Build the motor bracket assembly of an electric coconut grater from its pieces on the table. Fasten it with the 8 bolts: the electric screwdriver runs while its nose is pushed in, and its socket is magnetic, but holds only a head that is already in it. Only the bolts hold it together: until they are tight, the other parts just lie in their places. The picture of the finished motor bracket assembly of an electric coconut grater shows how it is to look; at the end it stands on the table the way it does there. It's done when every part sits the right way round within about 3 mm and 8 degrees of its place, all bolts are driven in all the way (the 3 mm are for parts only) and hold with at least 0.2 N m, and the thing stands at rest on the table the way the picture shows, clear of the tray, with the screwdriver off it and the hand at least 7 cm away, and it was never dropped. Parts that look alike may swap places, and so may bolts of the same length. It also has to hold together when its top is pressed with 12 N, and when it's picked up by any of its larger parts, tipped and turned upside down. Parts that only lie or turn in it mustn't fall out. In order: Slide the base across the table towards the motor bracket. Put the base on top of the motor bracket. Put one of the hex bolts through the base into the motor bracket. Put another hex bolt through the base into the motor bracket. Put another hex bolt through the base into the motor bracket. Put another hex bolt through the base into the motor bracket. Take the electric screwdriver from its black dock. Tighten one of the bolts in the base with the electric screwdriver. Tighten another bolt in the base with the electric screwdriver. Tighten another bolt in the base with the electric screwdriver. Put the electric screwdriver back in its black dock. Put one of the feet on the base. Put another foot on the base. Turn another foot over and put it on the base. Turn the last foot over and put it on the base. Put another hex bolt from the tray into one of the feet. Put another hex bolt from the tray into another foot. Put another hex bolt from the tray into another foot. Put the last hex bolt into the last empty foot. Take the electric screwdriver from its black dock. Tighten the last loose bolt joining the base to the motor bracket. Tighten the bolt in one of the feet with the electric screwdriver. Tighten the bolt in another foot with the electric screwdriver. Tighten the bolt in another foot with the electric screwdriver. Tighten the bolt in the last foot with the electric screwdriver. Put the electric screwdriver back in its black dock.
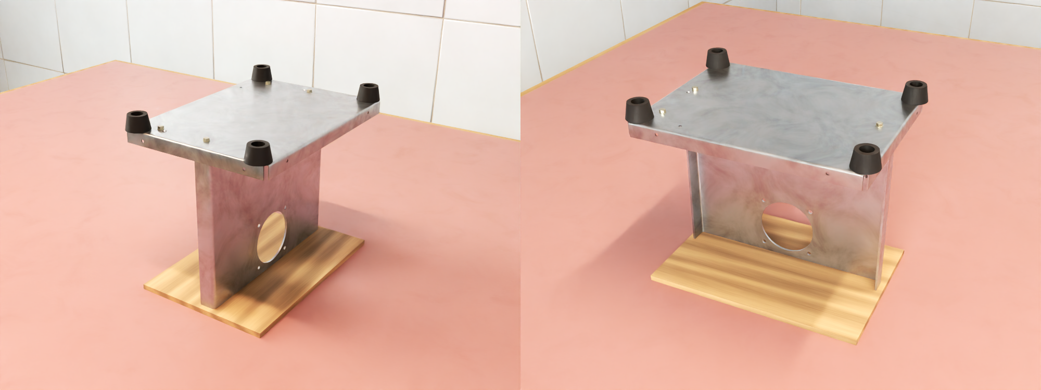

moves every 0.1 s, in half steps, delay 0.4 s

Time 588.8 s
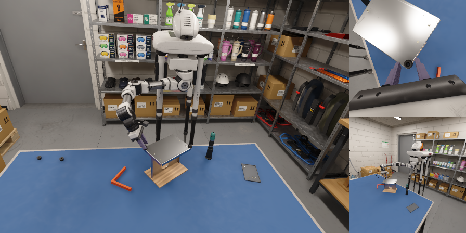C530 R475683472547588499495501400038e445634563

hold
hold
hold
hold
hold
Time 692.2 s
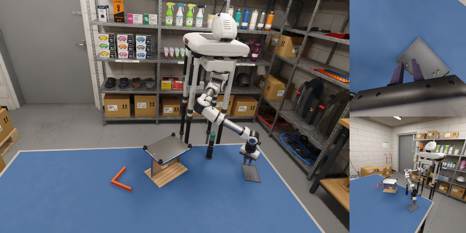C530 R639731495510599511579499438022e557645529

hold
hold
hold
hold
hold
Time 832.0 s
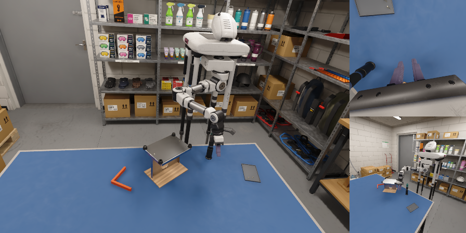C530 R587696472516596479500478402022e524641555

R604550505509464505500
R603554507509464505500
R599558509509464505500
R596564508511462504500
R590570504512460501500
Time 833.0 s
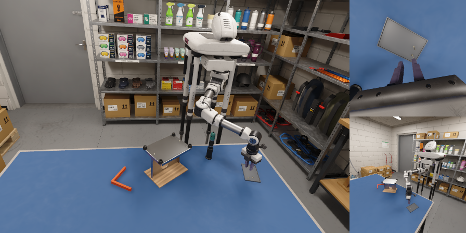C530 R638723474511599504560497420022e564652527

hold
hold
hold
hold
hold
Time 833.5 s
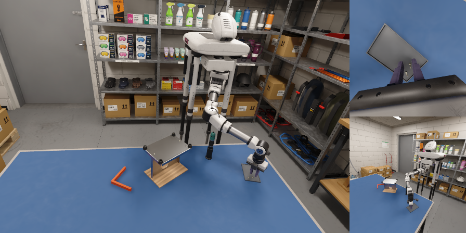C530 R645732474510599510572500430022e572656526

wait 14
R500500500500500500491
R503502496
R505504496502502499500
R505508496
R504512498
R504514498
R502512499
R498512501
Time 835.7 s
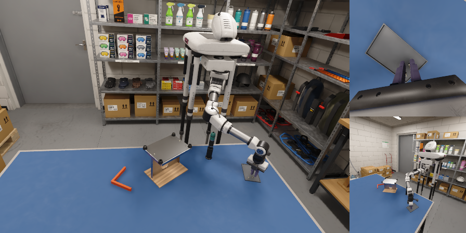C530 R645733473510599510571500429013e573656525

R498510501
R500508500
R499508498
R500498500
hold
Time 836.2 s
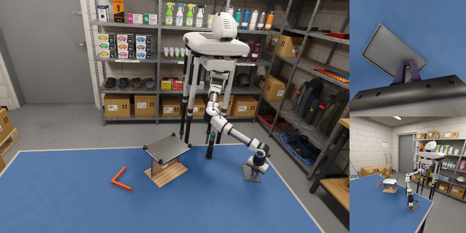C530 R646736473510599511571500429013e573658525

hold
hold
hold
hold
hold
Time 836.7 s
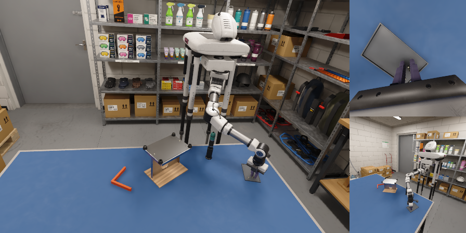C530 R646736473510599511571500429013e573658525

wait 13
R500498500
hold
R500500500
hold
R500504500
R500504500500502500487
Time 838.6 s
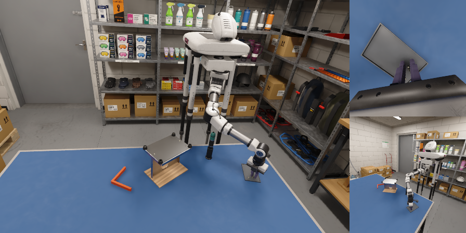C530 R646736473510599510571500429013e573657525

hold
R500502500500500500500
hold
hold
hold
hold
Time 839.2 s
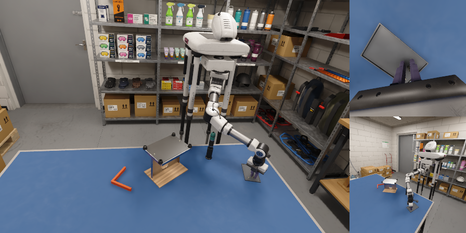C530 R646736473510599510570500429010e573658525

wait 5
Re502482495
hold
hold
hold
hold
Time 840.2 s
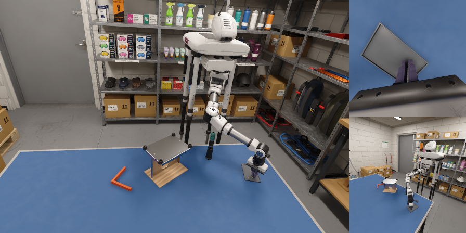C530 R646736473510599510571500429005e574657525

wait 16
R500490500
R500478500501502502500
R496472497501510506500
R493478494501522511500
R483486488499536518500
R472486482498546525500
R453482475496556529500
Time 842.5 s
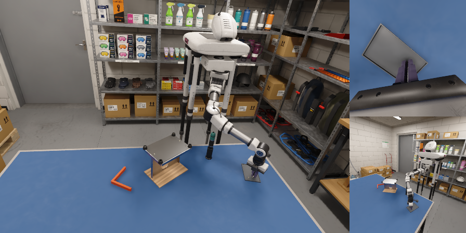C530 R646733473509599511570501429005e574653524

R436480472491562533500
R420478466487568535500
R413476465486568535500
R404470463481568535500
R394466466477568535500
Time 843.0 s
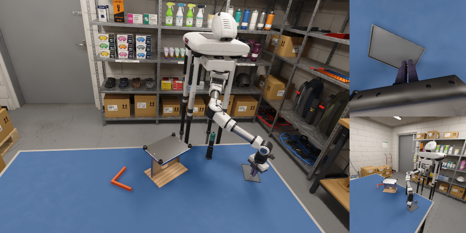C530 R638729469494600508538510408005e576647523

R387464466472568535500
R385464465470566534500
R385464465467562533500
R385462465463560530500
R385458465461558529500
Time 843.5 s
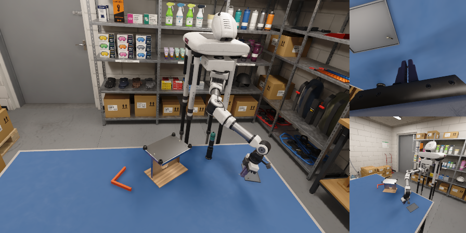C530 R615722460468595504478497402005e574640522

R385454465459556530500
R387454466456552529500
R386454465454550528500e483494506
R385458467451548527500
R385464472448546526500
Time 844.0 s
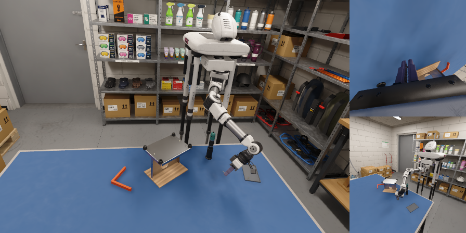C530 R585712452445584500438459433005e570634523

R386462474445542528500
R387456475442540527500
R391452478439538526500
R393452479437538525500
R394452481433534527500
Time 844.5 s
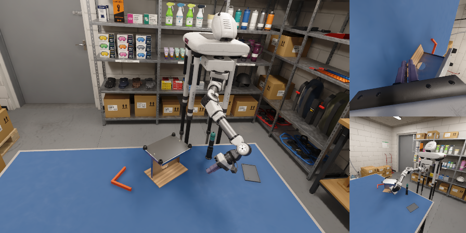C530 R557702444426567496434426486005e566633525

R395450483430530526500
R398450484430526526500
R402456484430524524500
R408464488428520525500
R413468494427516523500
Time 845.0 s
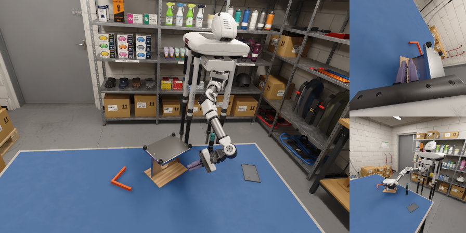C530 R530690439411545492457423548005e562633526

R426474497430510521500
R442480498436508519500
R462488500446504516500
R478492501456502514500
R486496502469502510500
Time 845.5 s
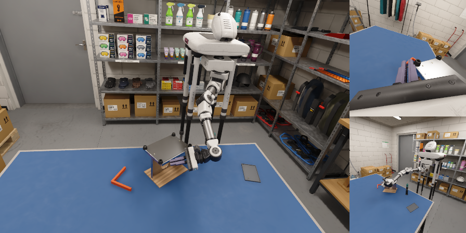C530 R506680436403519489482462591005e559638527

R492498502481502507500
R498498501
hold
R501500502500500500500
hold
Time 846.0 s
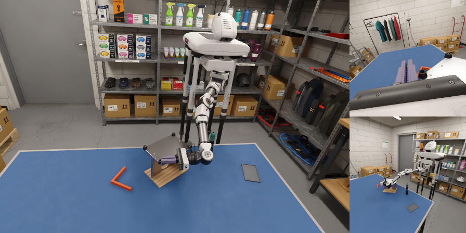C530 R498677436401503488488498599005e560644527

hold
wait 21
R498500505
R500502513
R497504526
R495506533
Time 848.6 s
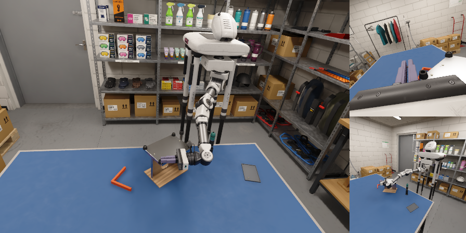C530 R498677437401502488488500599005e560643527

R494506534
R497506528
R499510516
R499512507
R499516503
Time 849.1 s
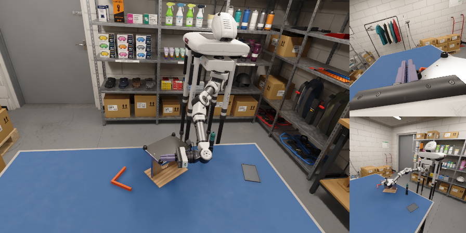C530 R498678443401502488488500599005e552638531

R501516502
R500512500
hold
hold
hold
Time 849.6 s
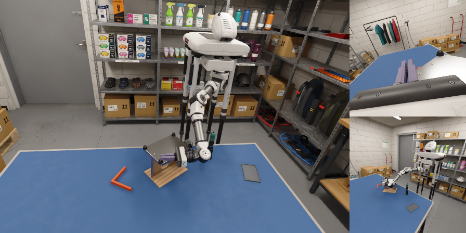C530 R497682445401502488488500599005e550639532

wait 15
R501502502
hold
R499504503
hold
R498504501
R500504500
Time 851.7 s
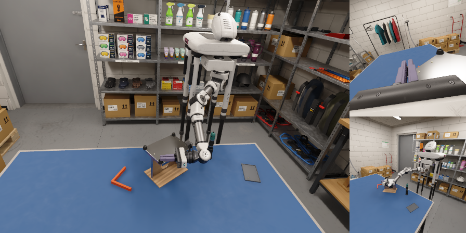C530 R497682445401502488488500599005e551640532

hold
R500504500
hold
hold
hold
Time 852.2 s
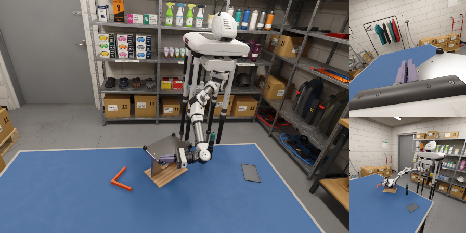C530 R497683445401501488488500599005e551640532

R502502499
hold
hold
hold
hold
hold
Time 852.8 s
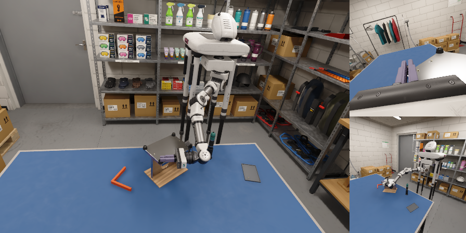C530 R497684445401502488488500599005e551641532

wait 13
R502500499
R503498501
hold
hold
R500498500
hold
hold
hold
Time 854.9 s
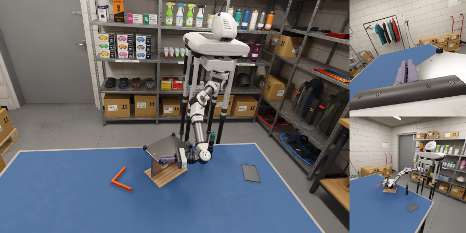C530 R498683445401502488488500599005e551640532

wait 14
R500500500500500500533
hold
hold
hold
hold
hold
hold
hold
hold
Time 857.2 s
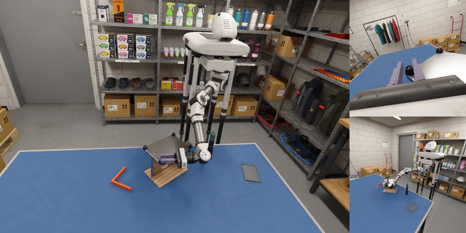C530 R498683445401502488488500599038e551640532

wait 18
R500500500499500498500
R499500498500500496500
R497500499501500488500
R497500499503500479500
R498498501505500467500
R500498500505500454500
R498498501507500444500
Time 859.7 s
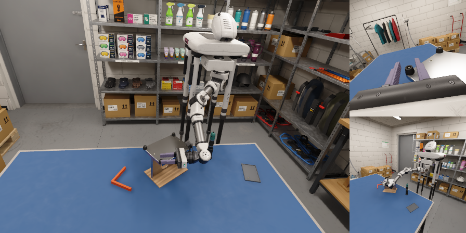C530 R498683445401504488488500599038e550639532

R498502501507500439500
R500504500507500439500
R499504498505500449500
R499502498504498461500
R499504498503498472500
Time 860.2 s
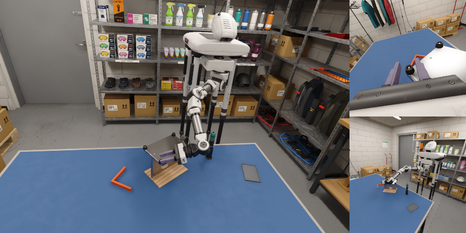C530 R497683445409539489488500599038e543631537

R500502500502500481500
R500502500
hold
hold
hold
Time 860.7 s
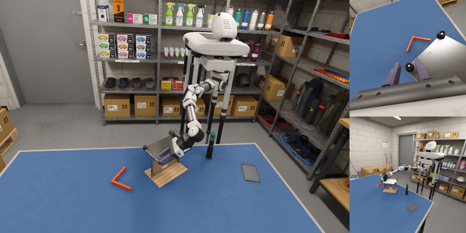C530 R497684445428569490487501599038e540629539

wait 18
R500506500
R498512501
R499516503
R499514503
hold
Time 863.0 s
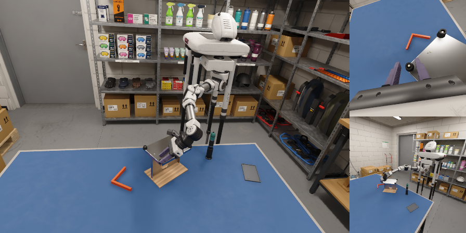C530 R497684445430571491488501599038e540629539

hold
hold
R500500500
hold
hold
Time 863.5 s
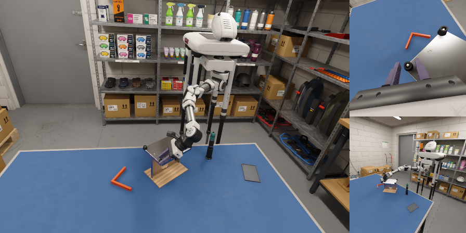C530 R497687445430571491488501599038e540630539

R500500500500500500483
hold
hold
hold
hold
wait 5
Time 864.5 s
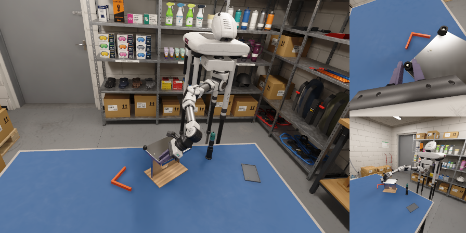C530 R497687445430571491488501599023e540630539

hold
hold
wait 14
R497500499
R496500497
R496502495
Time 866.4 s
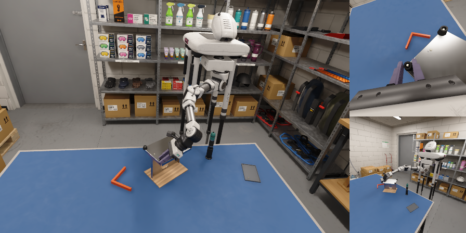C530 R497687445430571491488501599023e540630539

hold
hold
hold
R500500500
R501500502
hold
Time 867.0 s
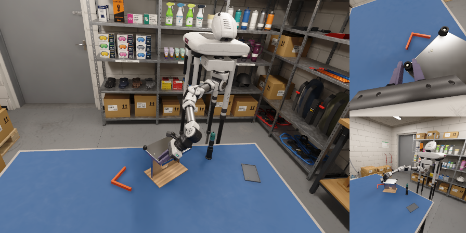C530 R496687445430571491488500599023e540631539

R501500502
hold
hold
hold
hold
hold
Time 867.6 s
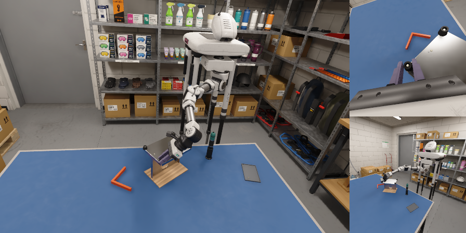C530 R497687445430571491488501599023e540631539

hold
hold
hold
hold
hold
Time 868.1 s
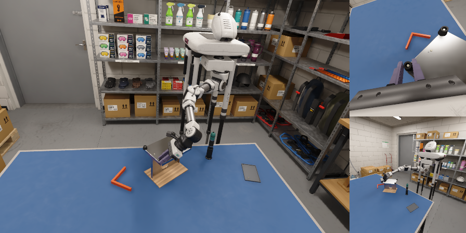C530 R497687445430571491488501599023e540631539

hold
hold
hold
hold
hold
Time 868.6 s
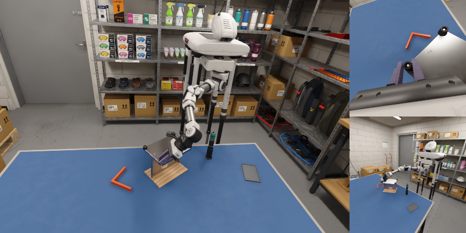C530 R497687445430571491488501599023e540631539

hold
hold
hold
R500500500500500500512
hold
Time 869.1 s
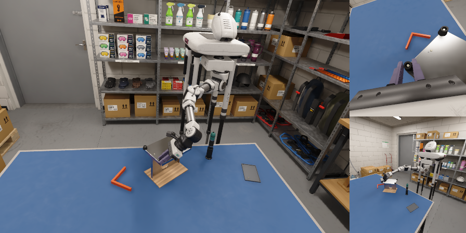C530 R497687445430571491488501599023e540631539

hold
hold
hold
hold
hold
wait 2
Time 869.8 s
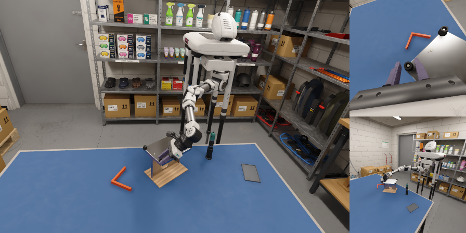C530 R497687445430571491488501599035e540631539

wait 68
R500500500500500500486
R500494500
R503486501502498499500
R507480501510490498500
R513482500518482496500
R526490499529472495500
R539496499536464492500
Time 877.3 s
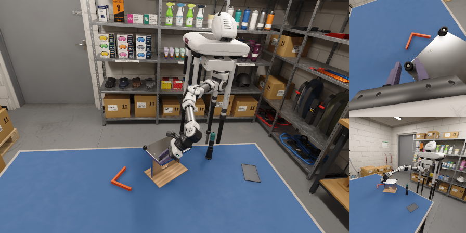C530 R497686445430571491488500599026e540630539

R558504502542454491500
R576514507548448489500
R592522508550442488500
R599526509549440486500
R604530511547438487500
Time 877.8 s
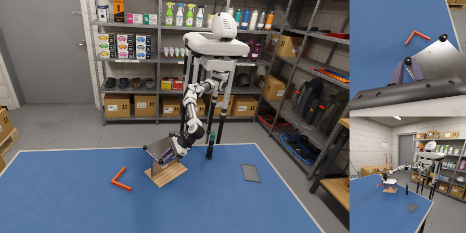C530 R504683445436576492462477590021e540627539

R608532514544438486500
R612536514543436484500
R613536516541436483500
R614540518539436484500e513518490
R613540520535436486500
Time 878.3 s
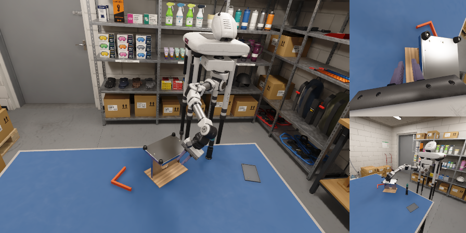C530 R529690448448585495422455544021e542626538

R609542522533434485500
R605540522532434483500
R608542523529434482500
R610542524527434483500
R612542523526434484500
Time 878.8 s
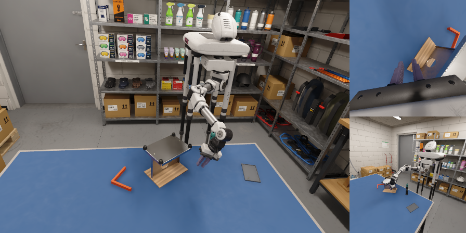C530 R557700452461592498410461480021e546629535

R611540521525432482500
R609540522522430481500
R611544526519430480500
R614544526517428479500
R610544524515428480500
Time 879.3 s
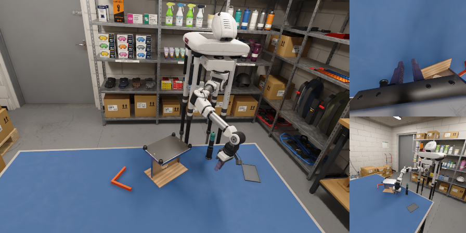C530 R584710458475597502434484426021e552634531

R608542523514426478500
R603542523511426477500
R598538525509426476500
R593538525507426477500
R582534526503428479500
